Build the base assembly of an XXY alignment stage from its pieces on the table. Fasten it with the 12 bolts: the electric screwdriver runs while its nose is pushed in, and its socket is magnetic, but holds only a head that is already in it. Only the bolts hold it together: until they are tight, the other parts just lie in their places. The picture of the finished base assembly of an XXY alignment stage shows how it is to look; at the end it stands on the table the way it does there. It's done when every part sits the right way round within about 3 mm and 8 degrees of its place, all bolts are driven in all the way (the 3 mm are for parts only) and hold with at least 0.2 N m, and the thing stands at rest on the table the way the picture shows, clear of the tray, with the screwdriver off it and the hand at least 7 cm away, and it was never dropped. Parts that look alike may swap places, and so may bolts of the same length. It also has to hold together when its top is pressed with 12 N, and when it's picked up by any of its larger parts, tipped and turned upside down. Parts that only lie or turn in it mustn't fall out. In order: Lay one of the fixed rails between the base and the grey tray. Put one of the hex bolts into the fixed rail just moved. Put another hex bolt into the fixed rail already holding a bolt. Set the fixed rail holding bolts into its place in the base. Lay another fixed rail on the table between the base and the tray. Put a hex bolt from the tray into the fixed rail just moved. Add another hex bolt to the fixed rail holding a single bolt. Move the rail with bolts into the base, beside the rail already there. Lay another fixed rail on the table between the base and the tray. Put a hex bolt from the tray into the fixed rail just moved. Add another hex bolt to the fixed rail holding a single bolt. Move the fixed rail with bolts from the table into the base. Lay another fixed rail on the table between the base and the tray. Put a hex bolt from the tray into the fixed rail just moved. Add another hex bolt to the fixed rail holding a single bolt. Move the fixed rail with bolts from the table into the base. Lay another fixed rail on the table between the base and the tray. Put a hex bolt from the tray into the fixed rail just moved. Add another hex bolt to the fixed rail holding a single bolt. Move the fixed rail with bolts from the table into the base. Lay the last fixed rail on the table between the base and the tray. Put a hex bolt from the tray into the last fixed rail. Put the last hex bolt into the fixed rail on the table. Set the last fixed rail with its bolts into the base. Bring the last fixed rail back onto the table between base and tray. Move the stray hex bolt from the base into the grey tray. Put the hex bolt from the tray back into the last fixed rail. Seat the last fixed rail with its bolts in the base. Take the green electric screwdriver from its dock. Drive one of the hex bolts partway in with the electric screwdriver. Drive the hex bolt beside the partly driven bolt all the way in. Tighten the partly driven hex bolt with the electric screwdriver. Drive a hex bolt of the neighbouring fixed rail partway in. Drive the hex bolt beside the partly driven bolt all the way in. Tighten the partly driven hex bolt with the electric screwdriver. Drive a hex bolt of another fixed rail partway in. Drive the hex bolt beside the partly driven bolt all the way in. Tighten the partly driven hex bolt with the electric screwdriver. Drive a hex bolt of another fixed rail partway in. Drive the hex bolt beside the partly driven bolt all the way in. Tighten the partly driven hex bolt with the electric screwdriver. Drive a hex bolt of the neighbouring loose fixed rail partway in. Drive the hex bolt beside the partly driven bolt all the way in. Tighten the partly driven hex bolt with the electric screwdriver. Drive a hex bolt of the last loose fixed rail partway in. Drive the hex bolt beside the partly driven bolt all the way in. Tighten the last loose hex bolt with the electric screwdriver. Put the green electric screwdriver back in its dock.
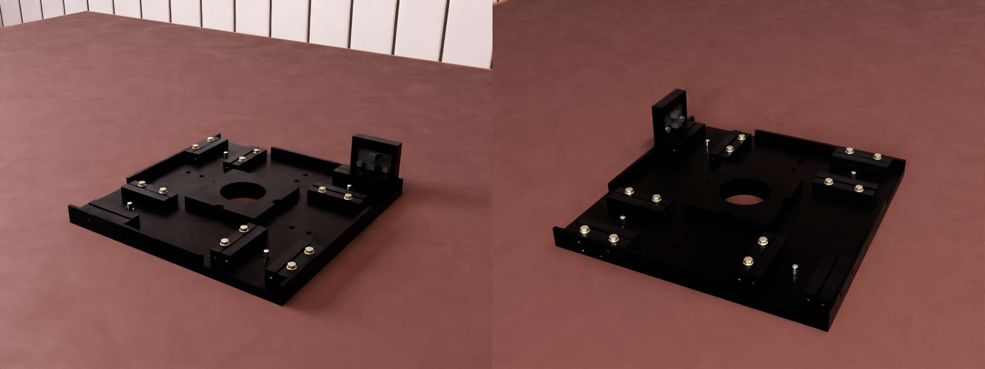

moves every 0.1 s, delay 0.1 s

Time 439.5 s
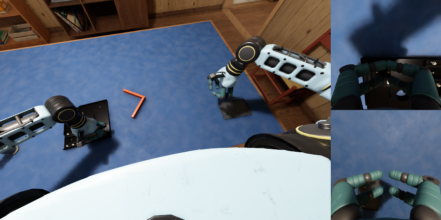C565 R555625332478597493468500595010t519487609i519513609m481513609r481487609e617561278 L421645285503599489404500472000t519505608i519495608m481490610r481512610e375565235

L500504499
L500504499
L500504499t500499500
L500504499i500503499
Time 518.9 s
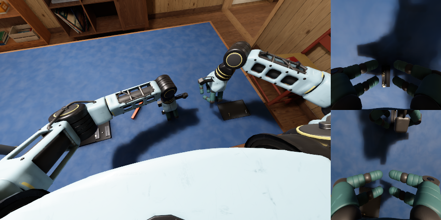C564 R545631333478597492468500595010t519487609i519513609m481513609r481487609e615571286 L507656325511599503527500404026t519521609i519479609m481479609r481521609e435592284

hold
Lt500495500i500505500m500505500r500495500
hold
Lt500495500i500505500r500495500
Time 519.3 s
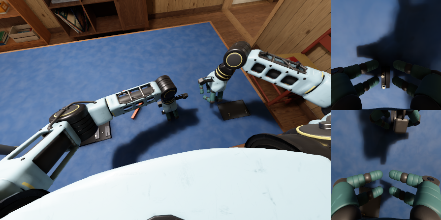C564 R545631333478597492468500595010t519487609i519513609m481513609r481487609e615571286 L507656325511599503527500404022t519519609i519481609m481481609r481519609e435592284

Lt500495500i500505500m500505500r500495500
Lt500495500i500505500m500505500r500495500
Lt500495500i500505500m500505500r500495500
Lt500495500i500505500m500505500r500495500
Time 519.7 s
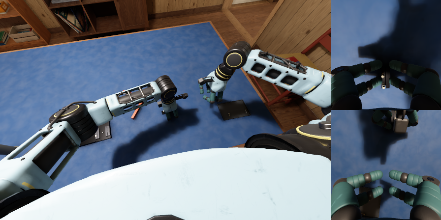C564 R545631333478597492468500595010t519487609i519513609m481513609r481487609e615571286 L507656325511599503527500404010t519513609i519487609m481486609r481513609e435592284

Lt500495500i500505500m500505500r500495500
Lt500495500i500505500m500500501r500499500
Lt500495500i500505500m500500499
Lt500500499i500501499m500502498r500497498
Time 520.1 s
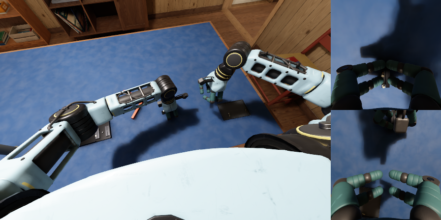C564 R546631334478597492468500595010t519487609i519513609m481513609r481487609e615571286 L507656325511599503527500404000t519506609i519492609m481488610r481511610e435592284

Lt500499498i500504497m500506496r500494496
Lt500496495i500507493m500511493r500490493
Lt500494494i500510491m500513490r500487490
Lt500494495
Li500508494m500513491
Lt500495497
hold
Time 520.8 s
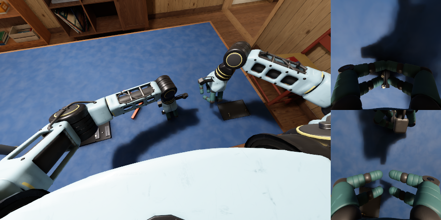C564 R545631334478597492468500595010t519487609i519513609m481513609r481487609e615571286 L507656325511599503527500404000t519505607i519495607m481488609r481511610e435592284

hold
Li500508494
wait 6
L499499500
L499497500
L499494500
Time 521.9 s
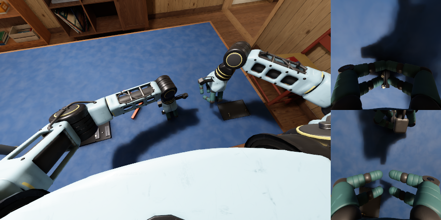C564 R545631334478597492468500595010t519487609i519513609m481513609r481487609e615571286 L507656325511599503527500404000t519505607i519495607m481488609r481511610e435592284

L499490499
L498486499m500513490e495493504
L496482499
L492478500
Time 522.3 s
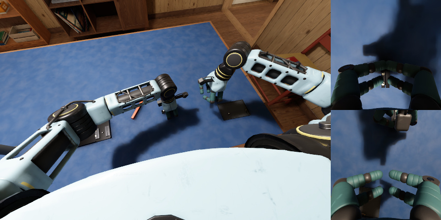C564 R545631333478597492468500595010t519487609i519513609m481513609r481487609e615571286 L507653325511599503527500404000t519505607i519495607m481488610r481511610e434590285

L487476500
L482475501
L475477501
L470480503
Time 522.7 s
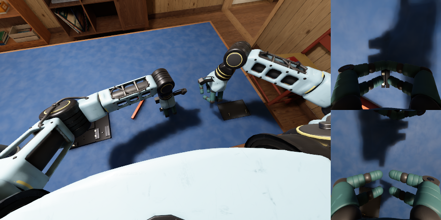C564 R545631333478597492468500595010t519487609i519513609m481513609r481487609e615571286 L504647326511599504527500404000t519505607i519495607m481488610r481511610e430588285

L465485503
L461489504
L458493505
L456496505
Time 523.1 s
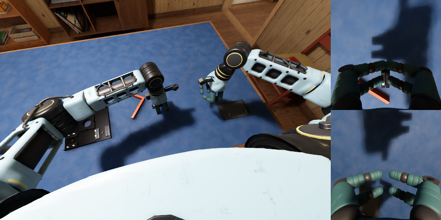C564 R546631333478597492468500595010t519487609i519513609m481513609r481487609e615571286 L492641327511599504527501404000t519505607i519495607m481488610r481511610e419586283

L455497504500499500500e469493489
L455499503
L455500504
L455500504
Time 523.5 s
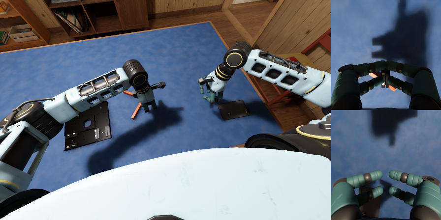C564 R546631333478597492468500595010t519487609i519513609m481513609r481487609e615571286 L479641329511599504527501404000t519505607i519495607m481488610r481511610e410584279

L455500504
L454500504
L454500504
L454499505
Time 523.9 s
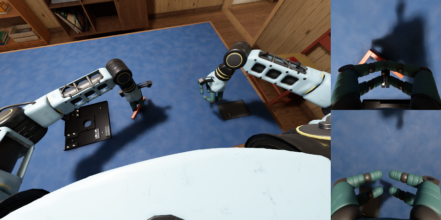C564 R546631333478597492468500595010t519487609i519513609m481513609r481487609e615571286 L465641330512599504527500404000t519505607i519495607m481488610r481511610e402583274

L454498506
L454498506
L454499505
L454499504
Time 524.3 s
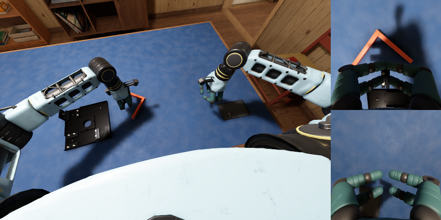C564 R546631333478597492468500595010t519487609i519513609m481513609r481487609e615571286 L451641332512599504527500404000t519505607i519495607m481488610r481511610e396581270

L455500503500499500500e484491488
L456500503
L456502504
L457503504
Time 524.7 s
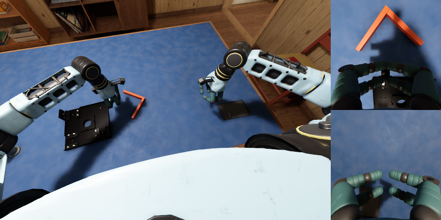C564 R546631333478597492468500595010t519487609i519513609m481513609r481487609e615571286 L437641334512599504528500404000t519505607i519495607m481488610r481511610e391579266

L459506504
L464507503
L470507502
L477506501
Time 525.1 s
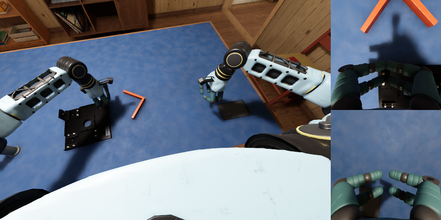C564 R546631333478597492468500595010t519487609i519513609m481513609r481487609e615571286 L425643335512599503528500404000t519505607i519495607m481488610r481511610e388578263

L483505500
L488504500
hold
hold
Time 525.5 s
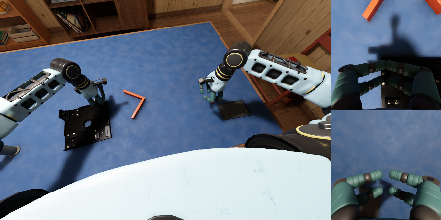C564 R546631333478597492468500595010t519487609i519513609m481513609r481487609e615571286 L420644336512599504528500404000t519505607i519495607m481488610r481511610e388578262

hold
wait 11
L500501499t500497498i500506496m500511492r500489492
L500502499i500505496m500510493r500490493
L501506498t500498499i500504497m500509494r500492494
